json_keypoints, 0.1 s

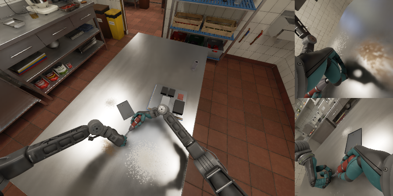R 428 90 808, -73 62 -30, 69 63 -36, 27, tips 15 24 124, 23 65 125, 7 66 125, -10 43 55. L 339 163 760, 24 -24 -94, 67 75 -2, 0, tips 19 -40 107, 19 -51 106, 7 -44 65, -10 -42 58. Base. Head 0 58. Camera 228 0 1476, 52 0 -85, 0 -100 0
{"right": {"points": [515.1, 15.6, 844.2, 411.9, 75.0, 816.2, 444.2, 104.5, 799.1], "thumb": [14.7, 23.8, 124.1], "index": [23.0, 65.2, 125.0], "middle": [6.7, 66.3, 125.1], "ring": [-10.1, 42.9, 55.3]}, "left": {"points": [310.0, 192.4, 872.5, 345.7, 170.7, 759.5, 332.4, 155.8, 759.9], "thumb": [18.7, -39.6, 107.0], "index": [19.4, -50.7, 106.3], "middle": [6.9, -44.1, 65.1], "ring": [-9.9, -42.0, 57.9]}, "base": [0.0, 0.0, 0.000], "head": [0.001, 1.019]}

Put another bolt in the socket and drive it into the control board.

{"right": {"points": [515.5, 14.9, 843.7, 417.2, 78.7, 813.6, 438.8, 98.6, 802.0], "thumb": [19.1, 54.7, 113.1], "index": [21.1, 51.2, 121.1], "middle": [5.7, 51.1, 118.6], "ring": [-10.1, 42.6, 55.6]}, "left": {"points": [312.8, 190.9, 873.4, 348.9, 169.3, 760.5, 335.6, 154.3, 760.9], "thumb": [17.7, -37.6, 106.0], "index": [18.4, -56.7, 107.3], "middle": [6.9, -42.1, 69.1], "ring": [-9.9, -41.0, 62.9]}}
